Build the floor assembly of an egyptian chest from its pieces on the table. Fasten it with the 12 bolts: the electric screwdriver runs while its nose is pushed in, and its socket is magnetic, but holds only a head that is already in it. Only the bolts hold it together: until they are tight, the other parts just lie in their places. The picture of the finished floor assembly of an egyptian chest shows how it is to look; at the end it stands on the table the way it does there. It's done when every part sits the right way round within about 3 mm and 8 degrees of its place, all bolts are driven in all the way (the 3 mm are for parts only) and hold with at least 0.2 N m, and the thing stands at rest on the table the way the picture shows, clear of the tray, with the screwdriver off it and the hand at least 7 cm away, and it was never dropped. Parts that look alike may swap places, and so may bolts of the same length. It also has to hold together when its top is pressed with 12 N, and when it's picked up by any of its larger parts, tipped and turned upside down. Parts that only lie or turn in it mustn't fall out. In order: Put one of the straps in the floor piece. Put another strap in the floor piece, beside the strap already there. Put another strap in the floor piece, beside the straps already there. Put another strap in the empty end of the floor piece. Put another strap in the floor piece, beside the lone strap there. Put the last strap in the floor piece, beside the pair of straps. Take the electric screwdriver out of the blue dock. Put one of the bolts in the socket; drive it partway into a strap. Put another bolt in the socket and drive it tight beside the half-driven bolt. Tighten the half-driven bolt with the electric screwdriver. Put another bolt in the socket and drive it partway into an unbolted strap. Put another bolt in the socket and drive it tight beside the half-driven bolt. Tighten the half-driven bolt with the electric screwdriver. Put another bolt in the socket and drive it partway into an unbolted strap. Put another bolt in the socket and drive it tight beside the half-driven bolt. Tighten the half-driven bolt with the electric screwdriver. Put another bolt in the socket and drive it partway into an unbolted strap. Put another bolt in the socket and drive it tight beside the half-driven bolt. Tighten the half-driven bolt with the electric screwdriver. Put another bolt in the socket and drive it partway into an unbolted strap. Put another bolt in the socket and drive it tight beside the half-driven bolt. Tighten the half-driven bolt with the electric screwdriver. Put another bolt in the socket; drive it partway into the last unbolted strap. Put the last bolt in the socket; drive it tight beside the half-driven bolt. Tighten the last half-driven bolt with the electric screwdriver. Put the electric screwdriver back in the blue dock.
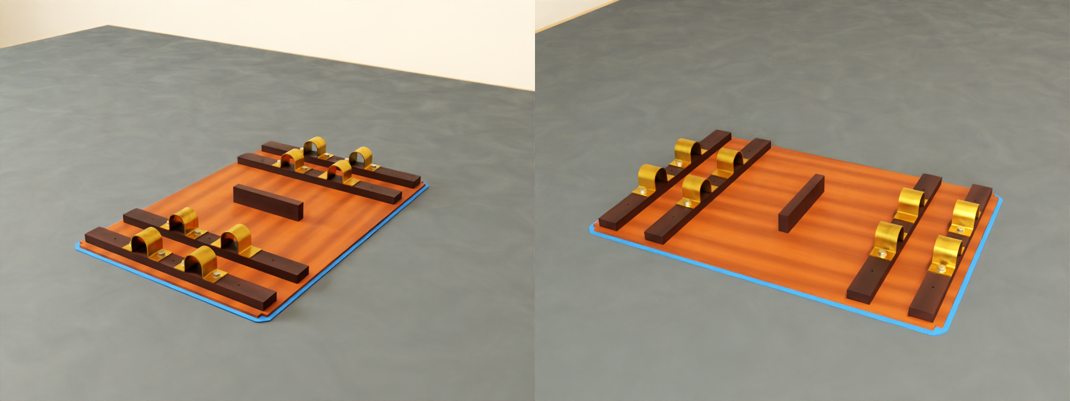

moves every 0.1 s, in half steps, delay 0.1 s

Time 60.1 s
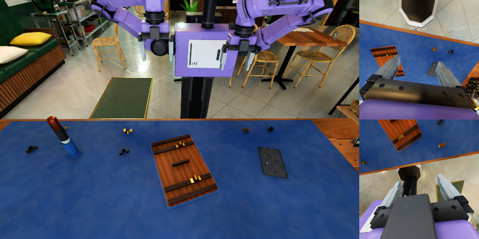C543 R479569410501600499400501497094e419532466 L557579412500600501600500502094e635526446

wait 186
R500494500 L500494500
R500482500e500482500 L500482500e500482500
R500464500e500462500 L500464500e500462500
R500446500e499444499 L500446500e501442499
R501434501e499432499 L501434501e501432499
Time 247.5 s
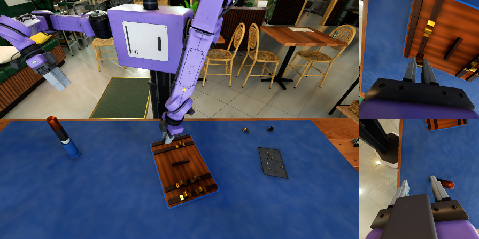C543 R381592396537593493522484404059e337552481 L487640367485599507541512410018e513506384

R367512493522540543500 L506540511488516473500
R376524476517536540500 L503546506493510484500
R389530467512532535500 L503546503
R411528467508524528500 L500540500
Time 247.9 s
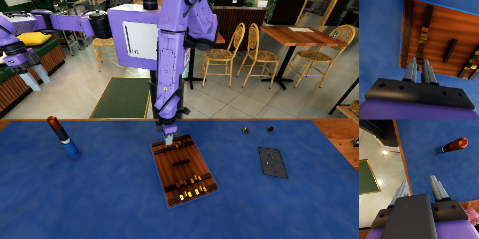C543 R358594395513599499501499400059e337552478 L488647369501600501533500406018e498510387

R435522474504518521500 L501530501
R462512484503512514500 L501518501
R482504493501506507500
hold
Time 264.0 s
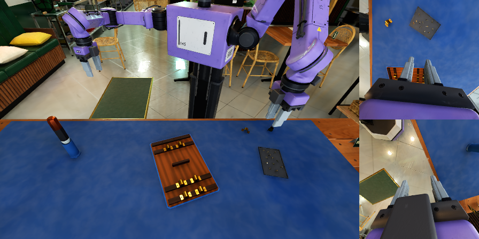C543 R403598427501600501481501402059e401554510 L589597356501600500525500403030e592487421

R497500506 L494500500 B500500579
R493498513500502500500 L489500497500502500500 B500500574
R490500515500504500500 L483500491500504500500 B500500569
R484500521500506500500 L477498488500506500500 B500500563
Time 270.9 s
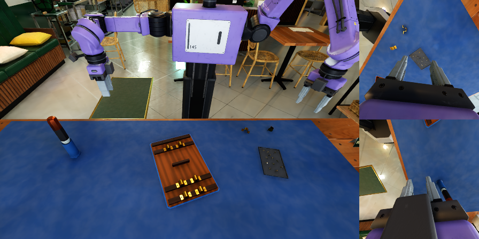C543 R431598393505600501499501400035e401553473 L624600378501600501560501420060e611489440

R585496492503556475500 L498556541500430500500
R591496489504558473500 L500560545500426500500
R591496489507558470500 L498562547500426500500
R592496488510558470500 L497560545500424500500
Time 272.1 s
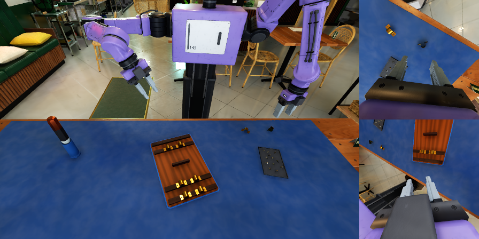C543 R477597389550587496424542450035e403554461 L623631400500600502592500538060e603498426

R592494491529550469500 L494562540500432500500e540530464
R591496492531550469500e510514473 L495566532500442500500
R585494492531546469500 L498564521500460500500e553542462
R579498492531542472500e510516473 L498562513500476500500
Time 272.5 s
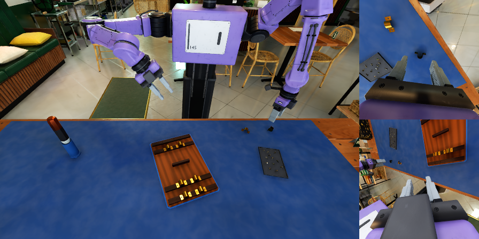C543 R493596388563578495423561483035e405555456 L623642406499600502573500568060e609505420

R567496494524534476500 L500552506e544540471
R551500495520526480500e509514480 L500542503
R533498496513516487500 L501524501e528520486
Re503510494
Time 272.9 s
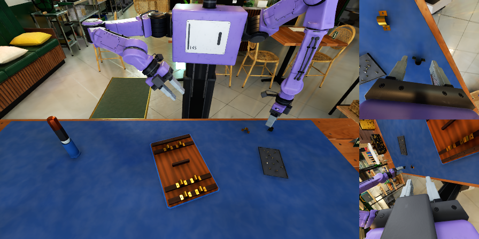C543 R503596387570571494429571505035e407556452 L623650407499600502570499572060e615511417

hold
hold
hold
hold
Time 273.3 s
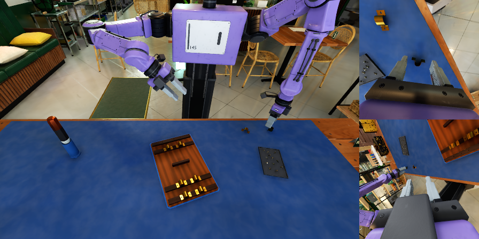C543 R503596387571570493430571506035e407556452 L623650407499600501570500572060e616511417

L500500500
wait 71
L500502500
L500512497499502499500
L503526494499506499500
L504534493500508500500
L506536494
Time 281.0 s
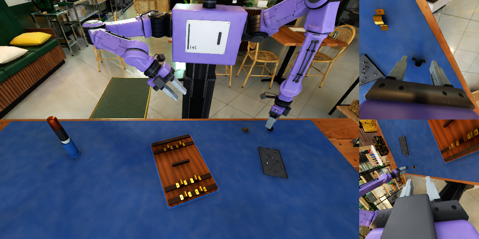C543 R503595387571570493430571506035e407556452 L623652406500600501571499571060e617513416

L507532496500504500500
L504530499
L501520499
hold
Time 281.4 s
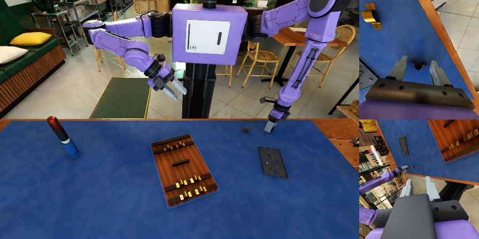C543 R503596387571570493430571506035e407556452 L624658405500600501573499569060e620519413

hold
hold
L500500500500500500460
L500500500500500500460
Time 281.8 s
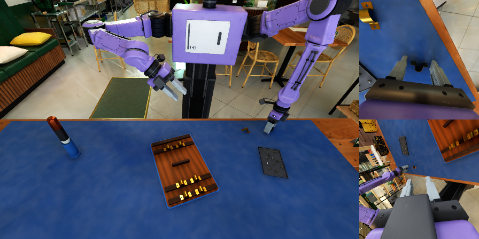C543 R503596387571570493430571506035e407556452 L624659405500600501573499569060e620520413

L500500500500500500460
L500500500500500500490
L501500501500500500490
L501500501500500500490
hold
L500500500
hold
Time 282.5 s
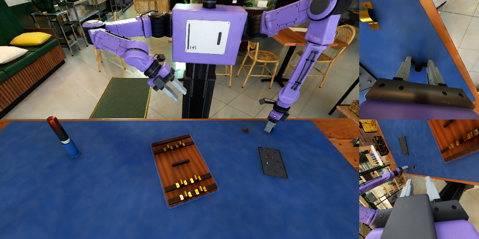C543 R503596387571570493430571506035e407556452 L624659405500600501573499569041e621520413

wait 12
R508506500 L500494500
R521520499 L500482500
R538536499 L499464499
R550548496 L496450499499504501500
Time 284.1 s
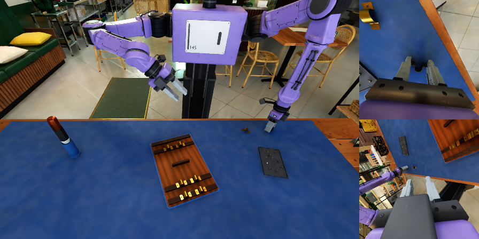C543 R505597387571570494430571506035e408557450 L624657405500600501573500569041e619517414

R554552495 L483444497501512504500
R551550495 L465446493500524508500
R545546495e521522468 L444454488500540514500
R538540496 L421464485498556518500
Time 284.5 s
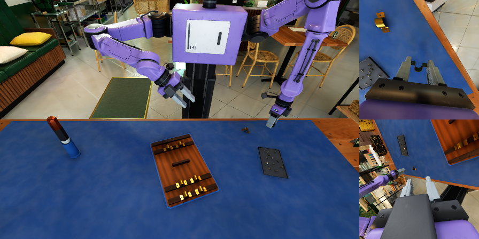C543 R513605386571570494430571506035e411559445 L622649405498600501577501564041e615511417

R533532496 L407470482497566523500
R525524497 L397472481496572524500
R517516497 L396470479491574525500e504486507
Re504506496 L393470479488574525500
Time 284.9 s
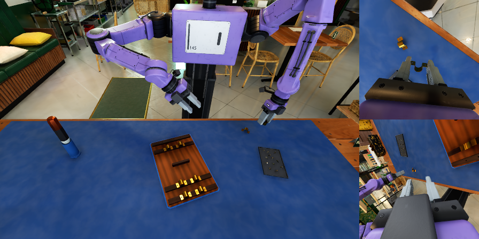C543 R520611386571570494430571506035e415562440 L604643401485599502595514528041e613506420

L393470479486574528500
L393470479483572528500
L396468479480572528500
L397468481477570528500
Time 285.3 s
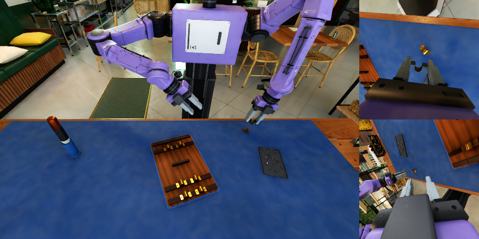C543 R520612386571570493430571506035e415563440 L585638397471596504594529483041e616505421

L397470481476570527500
L394470481474568528500
L394470478471568528500
L396468479467566529500
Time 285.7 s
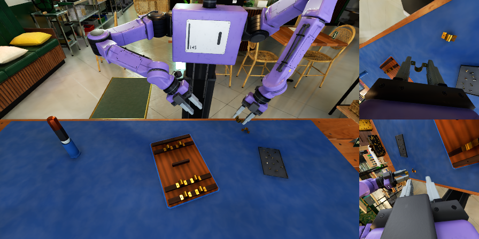C543 R520612386571570493430571506035e415563440 L567632394458591505573537443041e620509420

L397468478464564529500
L398468479463562531500
L397468478460562531500
L397468478459560529500
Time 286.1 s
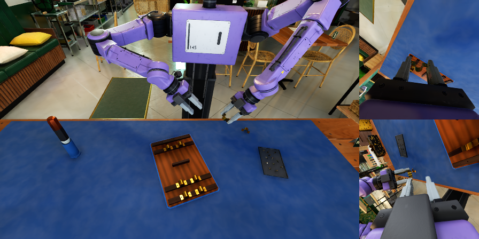C543 R520612386571570493430571506035e415563440 L549627391446584506539531413041e624516417

L401470479459556529500
L407472479460552528500
L421476482463544525500
L441482485470532521500
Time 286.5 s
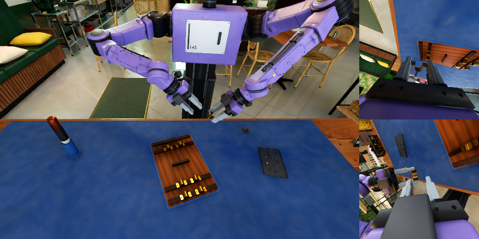C543 R520612386571570493430571506035e415563440 L534622388436577507507515401041e625523413

L462488490480520514500
L480494494490510507500
hold
hold
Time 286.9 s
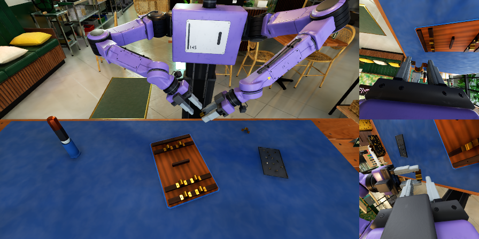C543 R520612385571570493430571506035e415563440 L526619386430571507491500400041e625529410

hold
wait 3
R501502501
R511510500
R521520499
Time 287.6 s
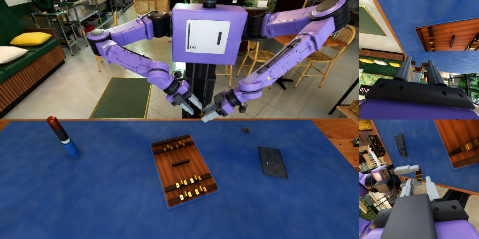C543 R521612386571570493430571506035e415563440 L526619386430571507490500400041e625529410

R528526497
R528526497499500501500
R525524497
R521522499
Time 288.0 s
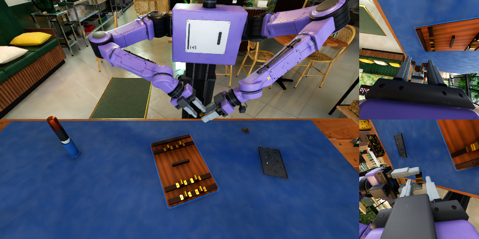C543 R525617385571570493430571506035e418565436 L526619386430571507490500400041e625529410

R514516497
R507508499
hold
hold
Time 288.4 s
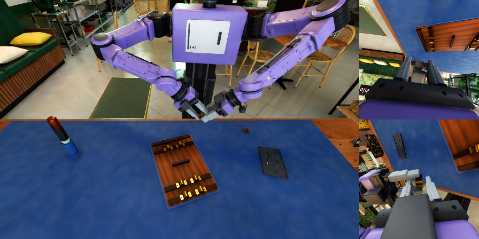C543 R527619385571570493430571506035e420565435 L526619386430571507490500400041e625529410

R500500500500500500464
hold
hold
hold
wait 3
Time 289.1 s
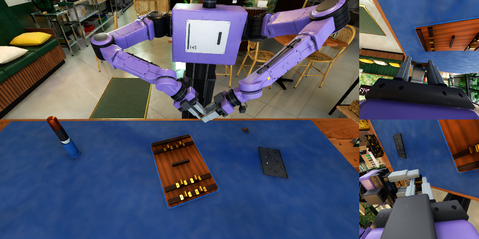C543 R527619385571570493430571506017e420565435 L526619386430571507491500400041e625529410

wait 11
L501500501500500500519
hold
hold
L500498500
hold
hold
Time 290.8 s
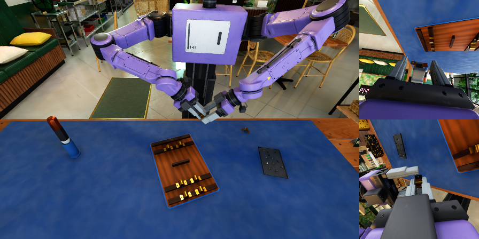C543 R527619385571570493430571506017e420565435 L526619386430571507491500400060e625528411

hold
R496494501 L504496499
R489488503 L511488497
R480482503497498503500e489496514 L520478497
R472482503493492504500 L527470499
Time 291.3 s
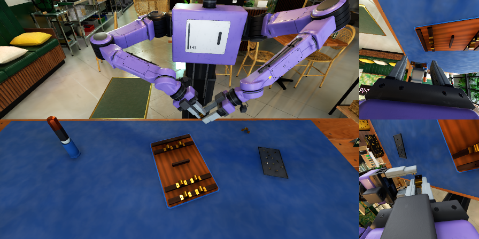C543 R526617385570571493430571505017e418565436 L527618385430571507491500400060e627527412

R465494501484480513500 L535470502499502499500
R458510497474468520500 L541472502499502496476
R453522495464454527500 L549484505497504491500
R452532494460446531500 L556496509494506486500
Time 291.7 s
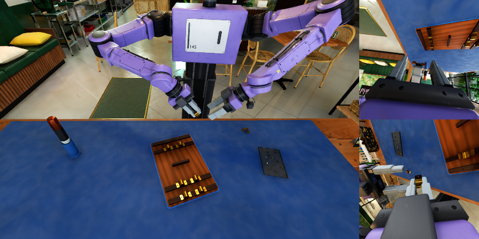C543 R519618385565576494424563484017e417564438 L534613386432573507490499401036e631523416

R451536495460440534500e503502497 L566512516490510479500
R452538494462438535500 L573524520488512473500
R452538494463436534500 L580536525486516469500
R452538494466434534500 L586544528485518465500
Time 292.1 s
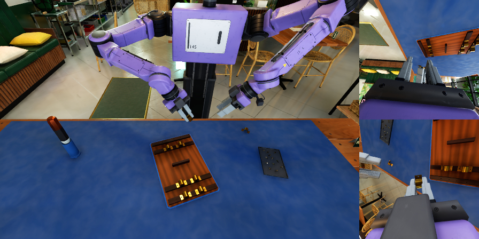C543 R512623384553585496426543449017e417564438 L544615389440580506484495401036e632518420

R452538494469432534500e507502490 L590550529485520462500
R451538495471430534500 L593554529486520460500e448448512
R451538495476428532500 L594556531486520460500
R452536494479428532500e511504489 L594554531489520460500
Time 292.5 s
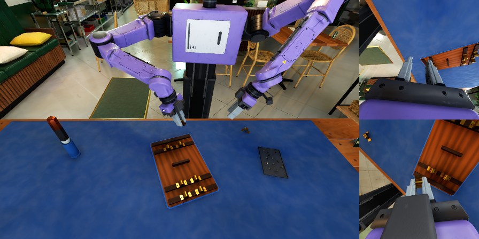C543 R502631382535594498452516414017e418564436 L562625394462592504470492405036e625508423

R452536494481428532500 L593552532489522460500
R451536495484426532500 L592552530490522459500
R448536495488426531500e511506489 L589550530492522460500
R448536495491426531500 L585550529492520463500
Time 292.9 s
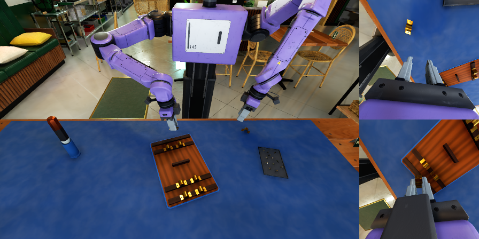C543 R494637381517599499492501400017e420565434 L577635400484599502457495410036e611503422

R452540494496430530500 L572550525495518469500
R460546497497438525500e514516489 L555552519496514476500
R473552496498456518500 L535552513499508484500
R484558496500476511500 L518550507
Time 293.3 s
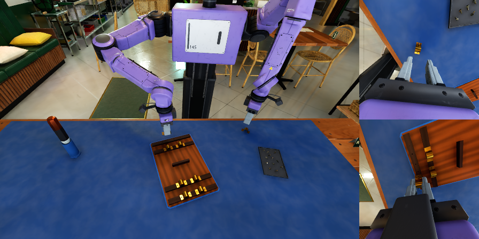C543 R487644381502600501529500404017e422567432 L588644404499600500449500414036e597505417

R492552497500490506500 L508542503
R497542500 L503532503
R501526501 L501520501
R501512501
